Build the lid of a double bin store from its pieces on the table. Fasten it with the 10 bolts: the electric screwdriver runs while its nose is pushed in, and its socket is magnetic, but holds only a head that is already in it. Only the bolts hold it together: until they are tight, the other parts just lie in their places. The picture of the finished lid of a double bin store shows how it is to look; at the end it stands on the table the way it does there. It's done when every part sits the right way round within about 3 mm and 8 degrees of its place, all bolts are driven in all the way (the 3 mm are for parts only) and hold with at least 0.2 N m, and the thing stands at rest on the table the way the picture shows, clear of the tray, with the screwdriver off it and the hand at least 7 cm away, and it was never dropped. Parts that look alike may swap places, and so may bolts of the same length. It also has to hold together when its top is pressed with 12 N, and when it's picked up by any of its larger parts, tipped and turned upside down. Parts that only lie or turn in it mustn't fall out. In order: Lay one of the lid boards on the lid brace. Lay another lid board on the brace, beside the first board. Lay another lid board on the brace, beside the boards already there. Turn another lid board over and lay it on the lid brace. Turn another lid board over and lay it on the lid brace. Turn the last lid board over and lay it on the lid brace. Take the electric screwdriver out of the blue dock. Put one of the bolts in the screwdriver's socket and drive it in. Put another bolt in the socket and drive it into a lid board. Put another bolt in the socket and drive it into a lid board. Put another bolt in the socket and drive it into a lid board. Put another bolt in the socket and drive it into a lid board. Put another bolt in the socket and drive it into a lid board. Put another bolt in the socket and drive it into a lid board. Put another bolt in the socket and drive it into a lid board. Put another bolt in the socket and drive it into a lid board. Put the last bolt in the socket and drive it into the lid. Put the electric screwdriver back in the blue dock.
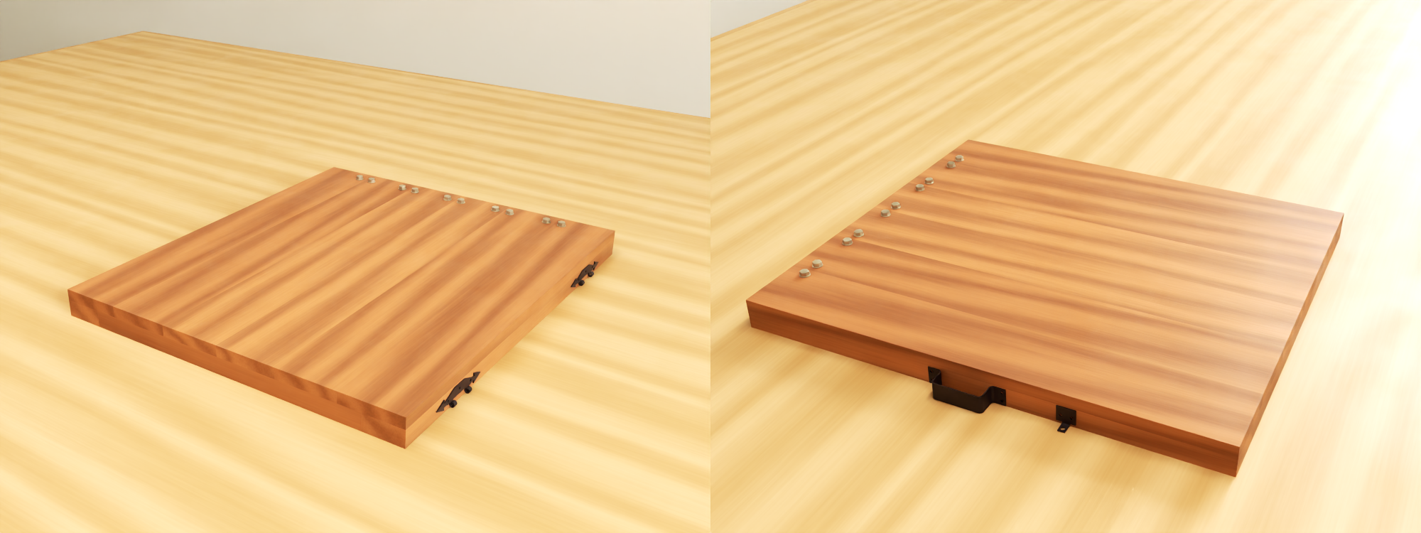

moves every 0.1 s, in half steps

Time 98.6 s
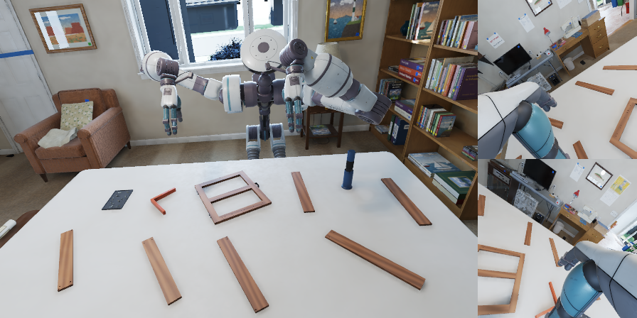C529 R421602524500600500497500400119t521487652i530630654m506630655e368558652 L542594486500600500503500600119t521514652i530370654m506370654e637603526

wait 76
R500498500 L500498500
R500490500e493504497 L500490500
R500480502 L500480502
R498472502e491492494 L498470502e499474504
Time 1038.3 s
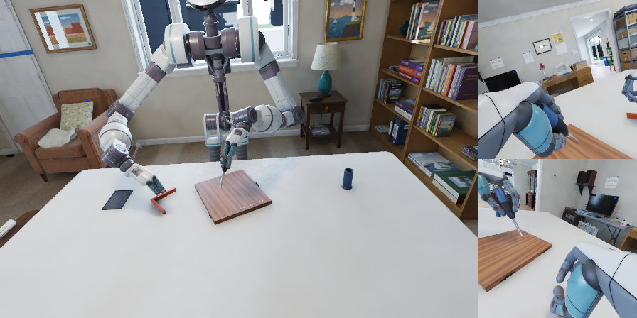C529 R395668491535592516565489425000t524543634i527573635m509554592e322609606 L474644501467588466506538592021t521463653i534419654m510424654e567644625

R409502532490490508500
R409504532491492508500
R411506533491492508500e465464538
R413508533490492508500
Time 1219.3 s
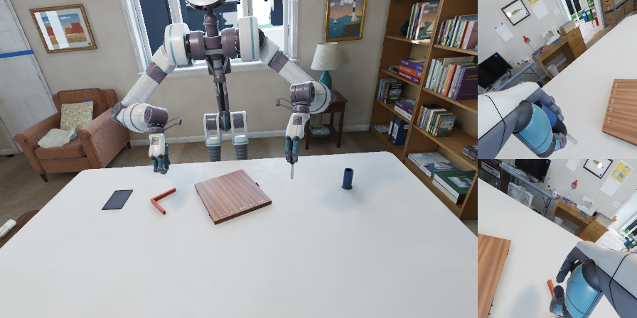C529 R403647500504600499494499400000t524543633i527573635m509554593e323612609 L546630483498600498526502596021t522463653i534420655m509423654e605611605

R456488505504496507500 L593488525
R472496504503498503500 L593492525502502500500
R484496501 L593492525
L591492526t502469489e532466555
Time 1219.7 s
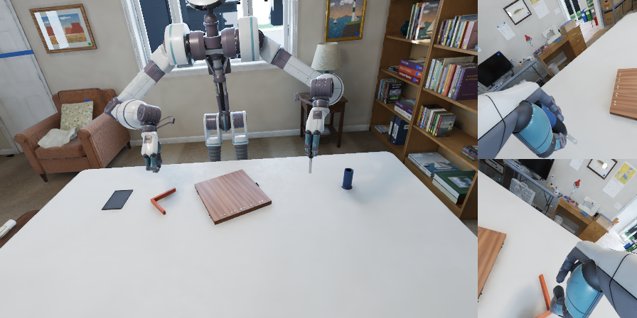C529 R396645500500600500497500400000t524543633i527573635m509554593e318606611 L566628489498600499527502596021t522463653i534420654m508423654e616601617

L590492528500502500500
L591494526
L591496526
L591500526t501469489
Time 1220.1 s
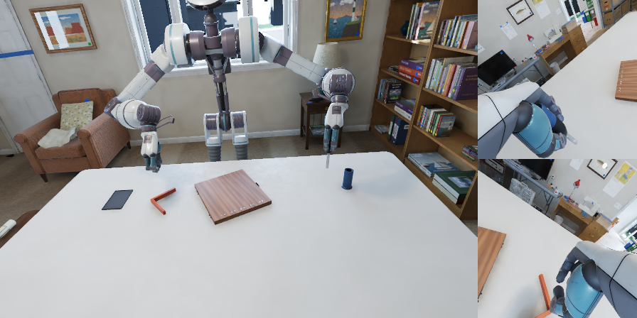C529 R396645501500600500497500400000t524543633i527573635m509554593e318606611 L586627495498600498528502596021t522463653i534421654m508423654e621595629

L589502524500502500500
L583508523
L574510521
L557512517502500500500
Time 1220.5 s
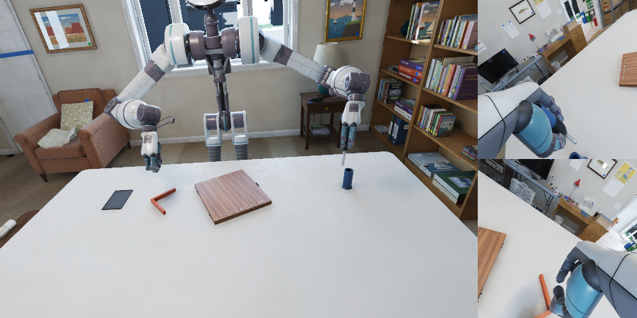C529 R396645501500600500497500400000t524543633i527573635m509554593e318606611 L604629500497600498529503596021t521463653i534421654m508423654e622594637

L541512512
L524510507
L511506504
L504502501
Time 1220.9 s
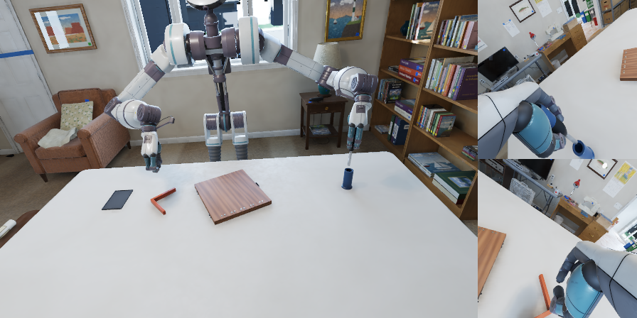C529 R396645500500600500497500400000t524543633i527573635m509554593e318606611 L610631502497600498530502596021t521463653i534421654m508423654e621594638

hold
hold
hold
hold
hold
Lt503469489
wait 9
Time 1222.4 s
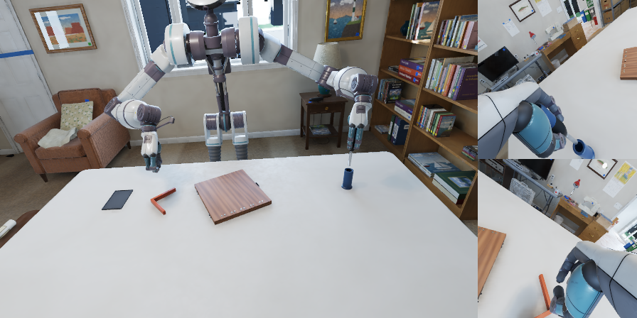C529 R396645500500600500497500400000t524543633i527573635m509554593e318606611 L610632502497600499529502596021t521463653i534421654m508423654e621594638

L500502500
L502506500
L504514501
L504522501
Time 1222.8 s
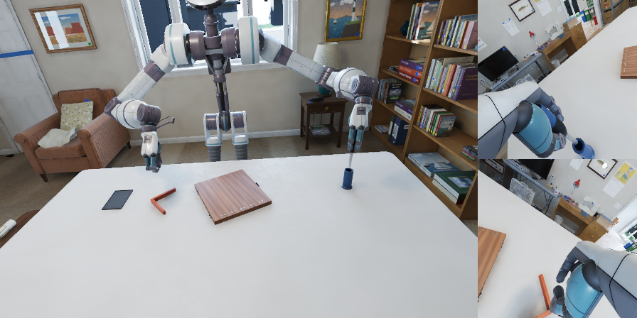C529 R396645500500600500497500400000t524543633i527573635m509554593e318606611 L611634502497600499529502596021t521463653i534421654m508423654e621594638

L502534502
L502542500
L502548500
L500550502
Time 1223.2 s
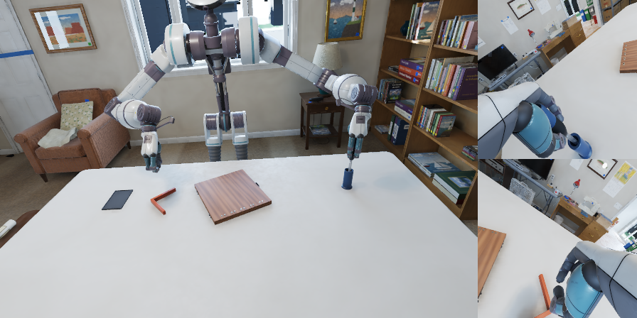C529 R396645501500600500497500400000t524543633i527573635m509554593e318606611 L611644502497600499529502596021t521463653i534421654m508423654e619598639

L498548502
L500544500
L500536500
L500526500
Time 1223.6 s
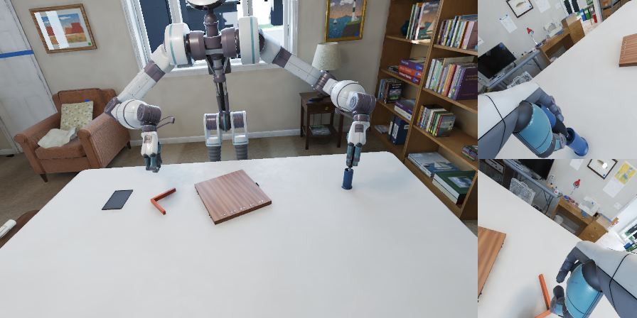C529 R396645500500600500497500400000t524543633i527573635m509554593e318606611 L611653502497600499529502596021t521463653i534421654m508423654e617602639

L498518500
L498510500
L500502500
hold
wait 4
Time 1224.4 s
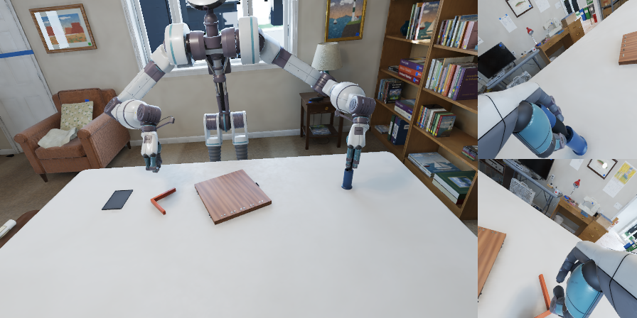C529 R396645500500600500497500400000t524543633i527573635m509554593e318606611 L611655502497600499529502596021t521463653i534421654m508423654e616603639

L500502500
L500506500
L500508500
L500508500
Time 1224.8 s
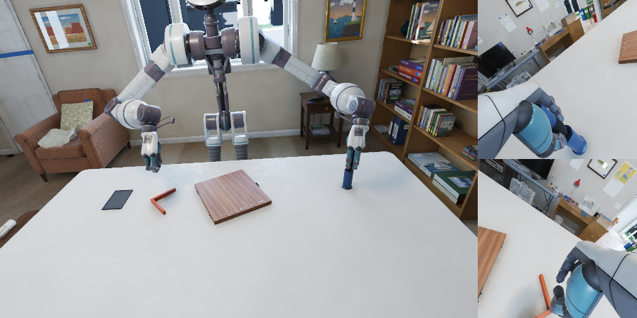C529 R396645501500600500497500400000t524543633i527573635m509554593e318606611 L611657502497600499529502596021t521463653i534421654m508423654e616603639

L500508500
L500510502
L500510502
L500512500
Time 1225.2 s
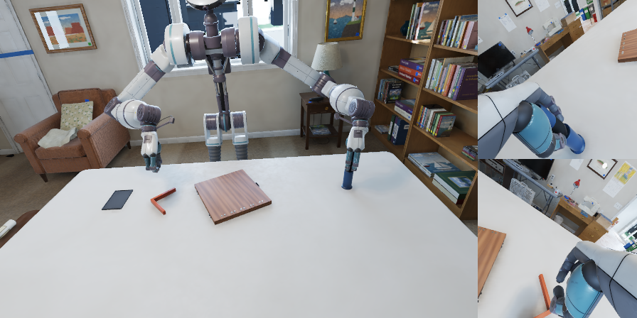C529 R396645501500600500497500400000t524543633i527573635m509554593e318606611 L611659502497600499529502596021t522463653i534421654m508423654e615604639

R500500500 L502510498
L502498500t502469488
hold
hold
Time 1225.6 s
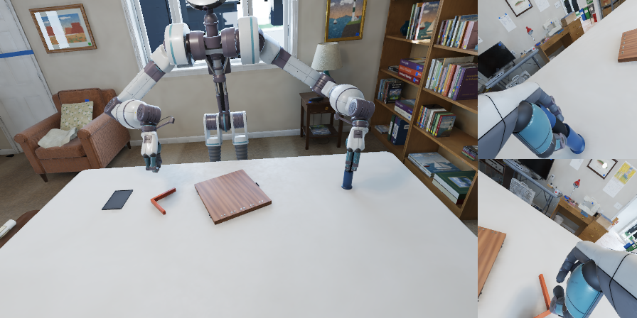C529 R396645501500600500497500400000t524543633i527573635m509554593e318606611 L611659502497600499529502596021t522464653i534421654m508423654e615604639

hold
R500500500 Lt501469489
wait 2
Lt500476492i498514495m500509496
Lt500492498i499505499m500503499
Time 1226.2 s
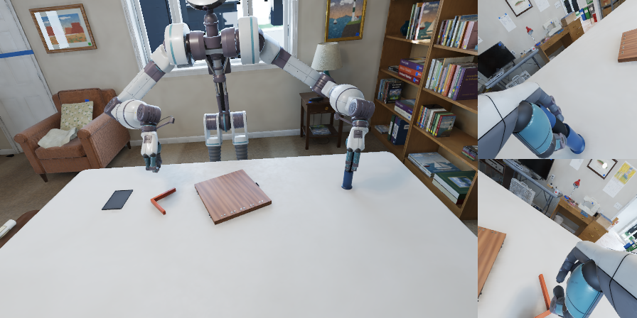C529 R396645501500600500497500400000t524543633i527573635m509554593e318606611 L611659502497600499529502596021t522464653i534421654m509423654e615604639

Lt500501500i500499500m500499500
hold
L502500500502500500500i500499500m500499500
Lt500500499
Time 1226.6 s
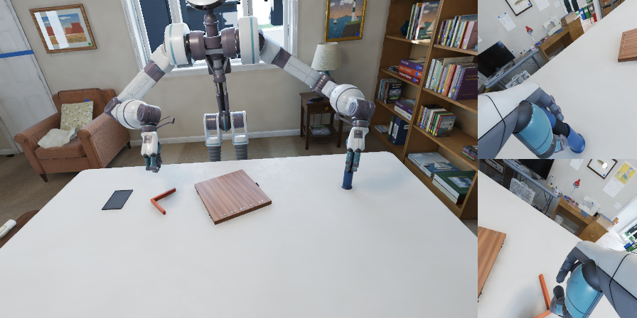C529 R396645501500600500497500400000t524543633i527573635m509554593e318606611 L611659502497600499529501596026t522466653i534419655m508421655e615604639

Lt500502500i499498500m500497500
Lt500506500i499493500m500492500
Lt499509500i499488499m500489499
Lt499510500i500488500m500489500
